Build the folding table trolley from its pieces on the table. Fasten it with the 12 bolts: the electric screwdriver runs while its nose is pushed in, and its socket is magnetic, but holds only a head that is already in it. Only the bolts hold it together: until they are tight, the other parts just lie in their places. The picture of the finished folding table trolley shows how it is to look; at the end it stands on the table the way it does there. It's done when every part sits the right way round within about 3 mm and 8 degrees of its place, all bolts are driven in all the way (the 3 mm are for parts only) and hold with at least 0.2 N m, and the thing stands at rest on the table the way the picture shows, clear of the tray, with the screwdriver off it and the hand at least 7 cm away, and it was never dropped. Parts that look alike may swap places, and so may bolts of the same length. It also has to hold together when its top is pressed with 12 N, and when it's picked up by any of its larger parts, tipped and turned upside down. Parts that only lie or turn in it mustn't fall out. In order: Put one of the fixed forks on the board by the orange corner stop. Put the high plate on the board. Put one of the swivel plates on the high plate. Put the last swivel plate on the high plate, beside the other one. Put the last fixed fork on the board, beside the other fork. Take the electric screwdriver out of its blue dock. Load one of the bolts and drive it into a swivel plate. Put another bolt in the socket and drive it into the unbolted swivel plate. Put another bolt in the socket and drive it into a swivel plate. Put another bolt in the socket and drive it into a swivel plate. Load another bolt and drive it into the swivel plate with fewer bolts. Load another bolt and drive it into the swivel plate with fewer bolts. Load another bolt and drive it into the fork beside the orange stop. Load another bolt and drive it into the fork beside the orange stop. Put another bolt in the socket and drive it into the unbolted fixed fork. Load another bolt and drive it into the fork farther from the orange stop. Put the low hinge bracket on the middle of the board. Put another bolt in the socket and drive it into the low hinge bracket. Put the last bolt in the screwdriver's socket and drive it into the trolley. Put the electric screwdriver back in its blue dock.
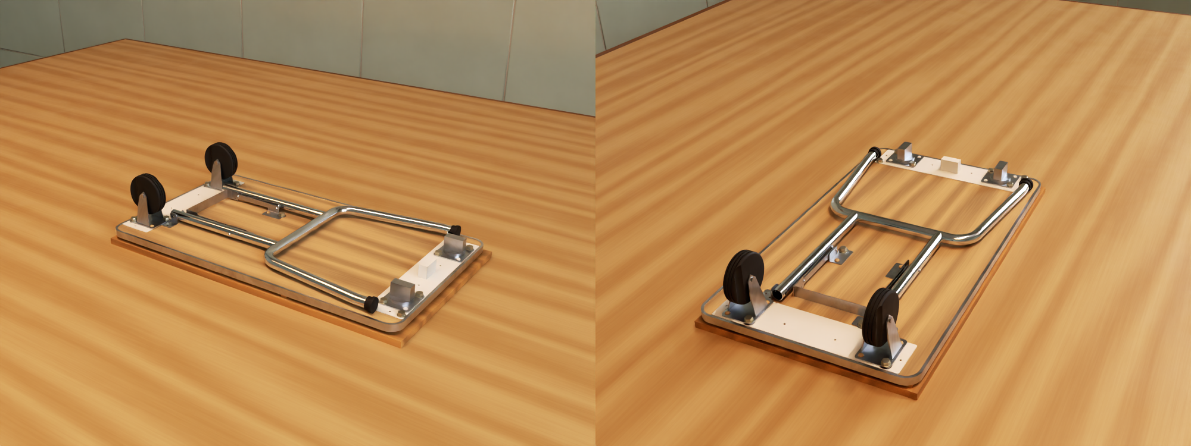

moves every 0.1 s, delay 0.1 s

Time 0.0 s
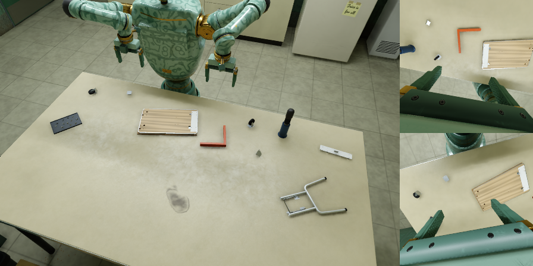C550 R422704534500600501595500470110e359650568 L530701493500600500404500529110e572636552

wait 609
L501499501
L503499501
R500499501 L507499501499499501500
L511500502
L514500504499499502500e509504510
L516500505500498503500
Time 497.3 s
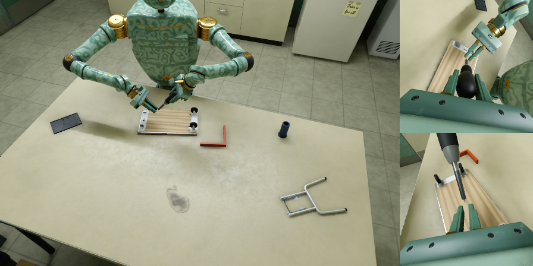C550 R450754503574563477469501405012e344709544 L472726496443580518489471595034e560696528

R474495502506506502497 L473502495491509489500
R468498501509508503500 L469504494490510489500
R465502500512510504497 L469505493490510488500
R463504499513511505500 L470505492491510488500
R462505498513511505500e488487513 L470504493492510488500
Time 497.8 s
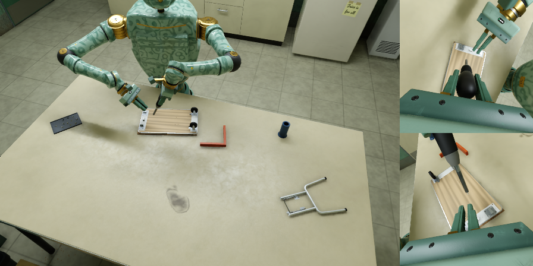C550 R435753503567570477457512410008e336705551 L458728492463592513502487599034e541690519

R462505498513512505500 L470504493492511487500
R462505499512512505500 L470504493492511487500
R462505499511512506500 L471504493493511488500
R462505499512513506500 L472505493494510488500
R462505498511514506500 L477507494495508490500
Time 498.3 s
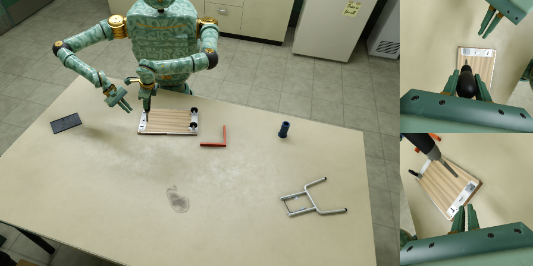C550 R414756502556581481437526427008e330699559 L442731488488599505520497598034e514683516

R462505499510514506500 L483508495496506493500
R463504499510513506500 L491507497497504497500
R463503499510514506500 L497506500
R463503499509514506500 L500503500
R462503499509514507500 L500501501500500500500
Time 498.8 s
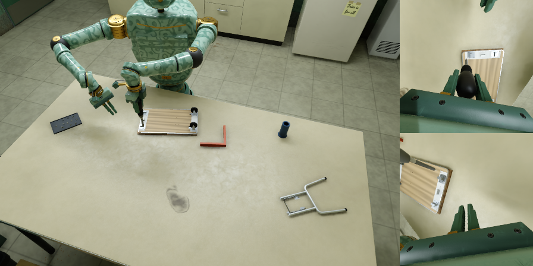C550 R394758501542589485418531452008e327697565 L434735486500600499529501596034e499684518

R462504499508514507500 L500499501
R461505499507515507500
R460504500507515507500
R462503500507515507500
R461503499507516508500e499494502
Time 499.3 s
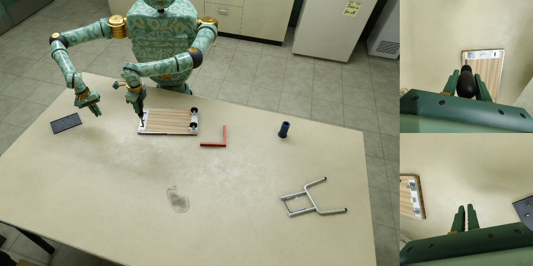C550 R373760500528595489405526480008e325695569 L434735486500600500530500596034e499684518

R462504498506516508500
R463503498505515507500
R463502500505515507500
R463501501504516508500
R463501501504516509500
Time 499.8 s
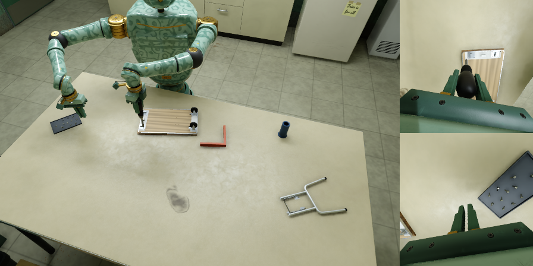C550 R352762499513599494402513511008e325693570 L434736486500600500529500596034e499684518

R467503500503514508500
R474507498503511506500
R481510499502508504500
R488512500501505503500
R494511500
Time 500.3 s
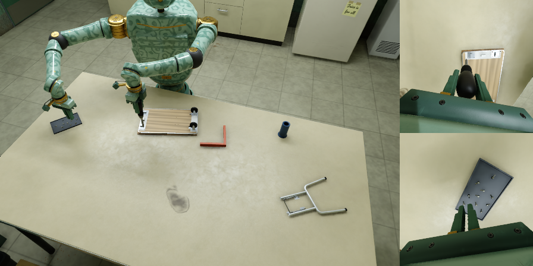C550 R337766499500600499406501535008e325694568 L434735486500600500529500596034e499684518

R499508500
R501504500
hold
hold
hold
hold
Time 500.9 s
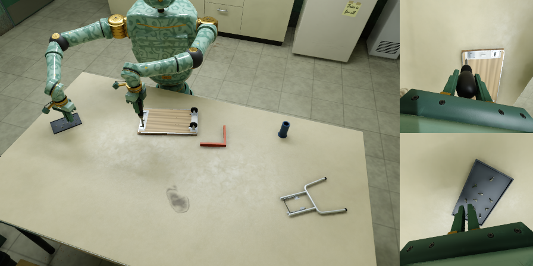C550 R335769498499600499407499536008e326695567 L434735486500600500529500596034e499684518

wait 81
R500500501 L500499501
R500501501500501500500 L501501501
R500503501500502500500 L501503501
R500506500500502500500 L501506500
R500508500500502500500 L501507501
R500508500500502500500 L500506501
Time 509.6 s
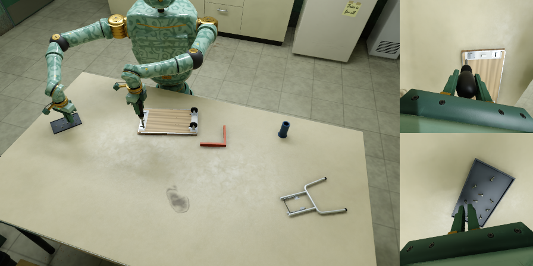C550 R335772498499600499408499539008e326696567 L435738486500600500529500596034e500685518

R500507500 L500504501
R500506501 L499502501
R500504501 L500500500
R500502500 L500499499
R501501500499501500497
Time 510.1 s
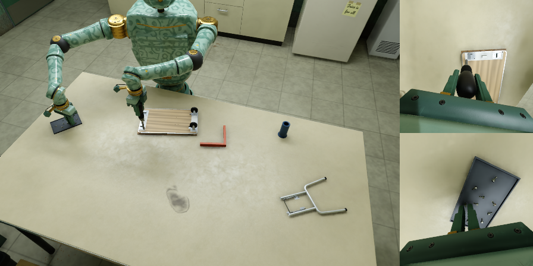C550 R335775498499600499408499540008e326697566 L434740486500600500530500596034e499687518

L501499501
R500499501500500500500 L502499502
L501499502
L499499502
R500499501500500500496 L498498501
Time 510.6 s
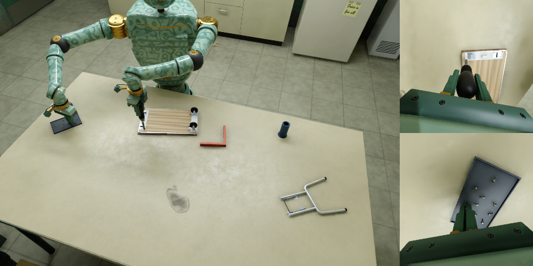C550 R335776498499600499409499540002e326697566 L435740486500600500529500596034e500687518

hold
L500498499500500500500
R501499500500500500508 L501499499
L501500501
L501500502
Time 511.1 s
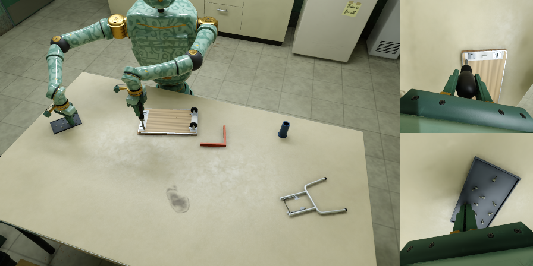C550 R335775498499600499409499540002e326697566 L434740485500600500530500596034e499687518

hold
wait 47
R500499501
R500497501
R501494501 L501500501
R503489502499498499500 L501501500
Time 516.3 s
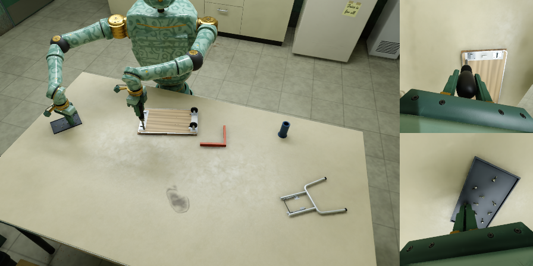C550 R335775498499600499409499540002e326697566 L434741486500600500530500596034e500687518

R508486504499496498500 L500501500
R518485509499494497500 L500501501
R527486513498491495500 L500503501
R534487516497487493500 L501504501
R540488518496485492500 L501505500
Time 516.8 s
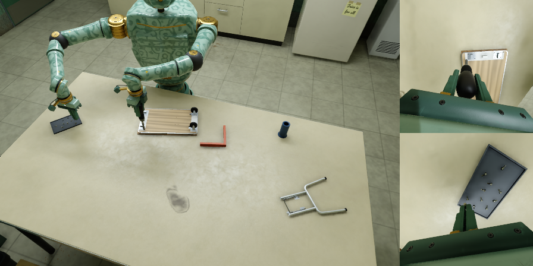C550 R344768503505600496405506529002e324695571 L434741486500600499530501596034e499688518

R542490520496485491500 L501505500
R543491520496484491500 L501505501
R542492517495484492500 L500505501
R542492514494484492500 L500505500
R543493512494484492500e499497503
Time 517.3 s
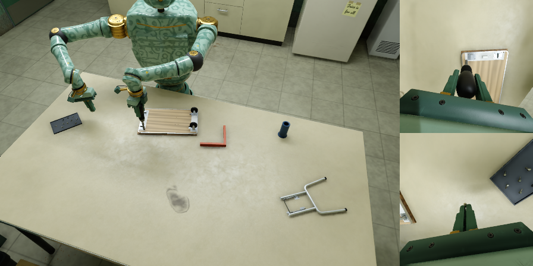C550 R366763512521597491402521499002e322694579 L434742486500600499529501596034e500689518

R544494511493484492500
R545494509492485492500 L500505501
R545496509492485492500
R544497507492485492500
R545497506491485492500 L500505500
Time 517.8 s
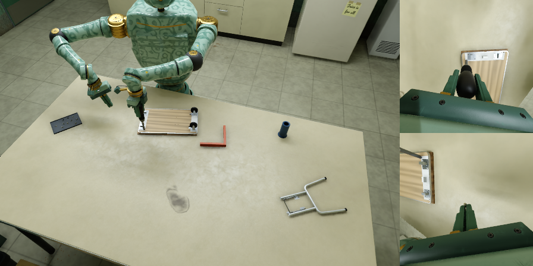C550 R389760518537592486410531469002e322694578 L434742486500600499529501596034e499688518

R546497504490486493500e505505483
R546498503490486493500
R546498501490486493500
R547498500489486493500 L500505501
R545498499488487494500 L500505501
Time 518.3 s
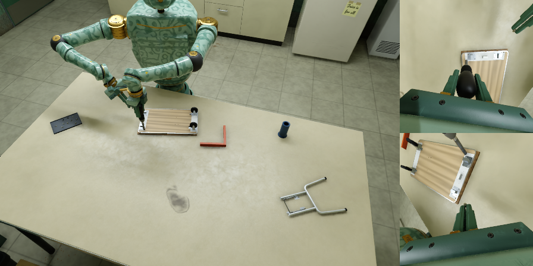C550 R414759520552583482427533440002e325698568 L434743486500600499529500596034e499689517

R543498497488488494500
R544498495488488494500e517511474
R545499493487488494500
R545500491486488494500
R544502491486489494500
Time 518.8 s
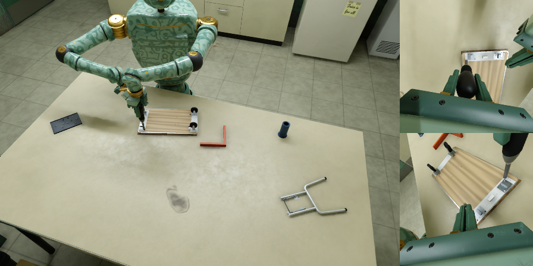C550 R438759518565573479447524419002e334704554 L434743486500600499529501596034e499689518

R545503489486489494500
R545503488486490495500e529518476 L501504500
R541505489487491496500
R536508490488492496500
R530513491491495496500
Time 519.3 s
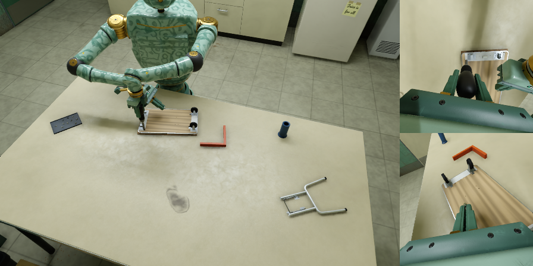C550 R461761512576561476465507406002e349714542 L434743486500600499529501596034e500689517

R522518493495497498500
R514519495
R507517496499500500500 L500504500
R503513498e505506500
R501509499
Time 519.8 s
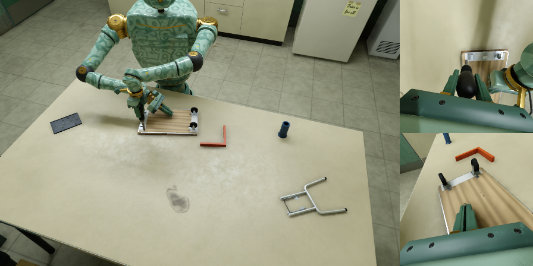C550 R470769509579557475470501405002e358723539 L434743486500600500529500596034e499689518

R500505500
R500503500 L500504501
R500502500500500500500
hold
hold
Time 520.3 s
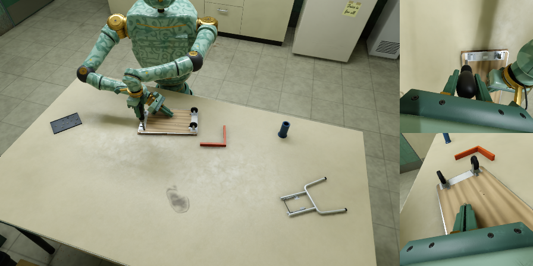C550 R470771509579556475470500405002e359724539 L434743486500600499529501596034e499689518

hold
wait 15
L500502501
L500499501
L500497501
L501493501
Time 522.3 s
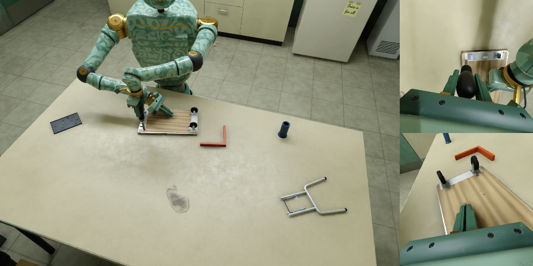C550 R470771509579556475470500405002e359724539 L434742486500600499529501596034e499689518

L501486500
R500500500 L504477501501498502500
R500498500 L507474501502496504500
R498493500 L515471503503494507500
R495489499 L523469506504493509500
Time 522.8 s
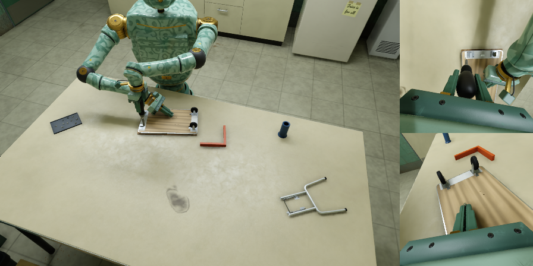C550 R470770509579556475469501405002e359724539 L437733486496600501526500597034e503684517

R490484497501500501500 L528469508505491511500
R484480494501500503500 L528471507506490512500
R477480491501500504500 L529476506507489513500
R471480488501499503500e482464500 L530481507508489513500e549500506
R471482489501499503500 L532488508509489513500
